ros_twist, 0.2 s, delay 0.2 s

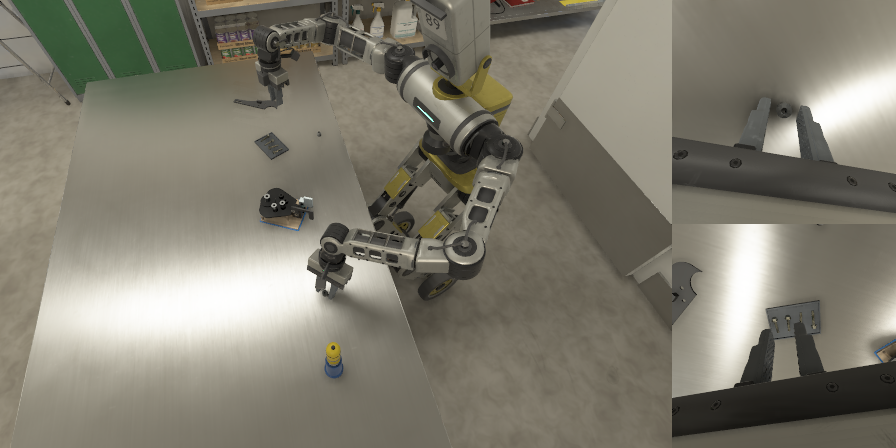R 400 -409 932, 0 0 -100, -25 97 0, 23. L 547 224 782, 23 13 -97, 50 -87 0, 30. Base. Camera 715 603 1743, -26 -49 -83, -88 48 0

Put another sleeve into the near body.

right_twist: {linear: {x: 0.000, y: 0.000, z: 0.000}, angular: {x: 0.00, y: 0.00, z: 0.00}}
right_gripper: {position: 0.023}
left_twist: {linear: {x: 0.001, y: 0.001, z: -0.002}, angular: {x: 0.00, y: 0.00, z: -0.01}}
left_gripper: {position: 0.000}
cmd_vel: {linear: {x: 0.000, y: 0.000}, angular: {z: 0.00}}
